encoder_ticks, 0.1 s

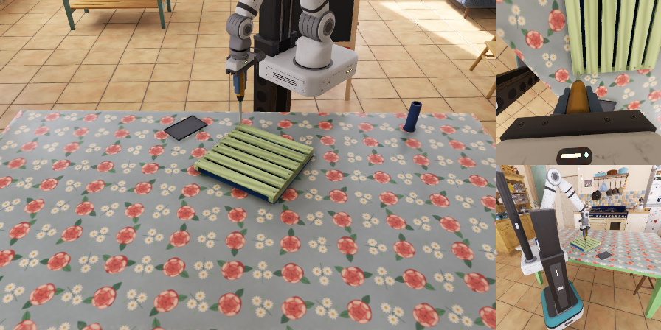R joints 93 18 126 0 36 76, 39 -407 958, -1 0 -100, 22 -98 0, 29. Torso joints 518. Base. Camera 957 -1316 1672, -54 55 -64, 72 69 0
3101,2248,3482,2047,2461,2907,29,518,0,0,2048

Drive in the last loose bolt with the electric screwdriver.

3102,2254,3487,2046,2451,2906,9,518,0,0,2048
